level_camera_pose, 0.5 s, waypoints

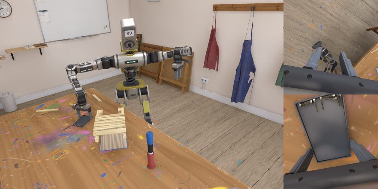R -514 846 1444, 0 100 0, -94 0 34, 95. L 256 585 1560, 0 100 0, -58 0 -82, 46. Base. Camera 868, -3 42 91, 100 6 0
R371712611500600500406500534095 L564646640500600500442500418046 B500500500

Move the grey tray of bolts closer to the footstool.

R372713611500600500406500533070
